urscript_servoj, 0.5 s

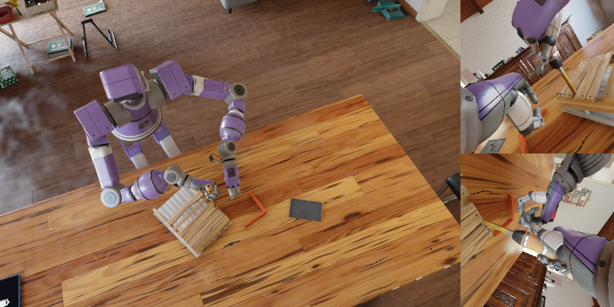R joints 71 21 -60 109 8 -53 -36, 588 55 968, 92 -9 -37, 8 100 -6, 0, tips 66 96 78, 21 32 75, 5 28 62, -11 27 53. L joints 64 58 -61 112 13 -30 53, 556 154 867, 41 -19 -89, -81 38 -45, 3, tips 17 -34 106, 18 -60 108, 6 -43 74, -10 -40 66. Torso joints 420. Base. Camera 1215 -187 2397, -47 26 -84, 57 82 -7
servoj([1.2432, 0.3668, -1.0392, 1.9091, 0.1330, -0.9215, -0.6247]) # right
rq_move(255) # right
set_thumb([0.066, 0.096, 0.078]) # right
set_index([0.021, 0.032, 0.075]) # right
set_middle([0.005, 0.028, 0.062]) # right
set_ring([-0.011, 0.027, 0.053]) # right
servoj([1.1168, 1.0058, -1.0584, 1.9538, 0.2327, -0.5223, 0.9200]) # left
rq_move(248) # left
set_thumb([0.017, -0.034, 0.106]) # left
set_index([0.018, -0.060, 0.108]) # left
set_middle([0.006, -0.043, 0.074]) # left
set_ring([-0.010, -0.040, 0.066]) # left
set_torso([0.420])
set_base([0.000, 0.000, 0.0000])

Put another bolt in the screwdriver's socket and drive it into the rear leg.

servoj([1.2432, 0.3637, -1.0402, 1.9042, 0.1375, -0.9206, -0.6252]) # right
set_thumb([0.064, 0.095, 0.080]) # right
set_index([0.021, 0.031, 0.069]) # right
set_middle([0.006, 0.030, 0.059]) # right
set_ring([-0.011, 0.030, 0.050]) # right
rq_move(247) # left
set_thumb([0.018, -0.033, 0.106]) # left
set_ring([-0.010, -0.040, 0.065]) # left
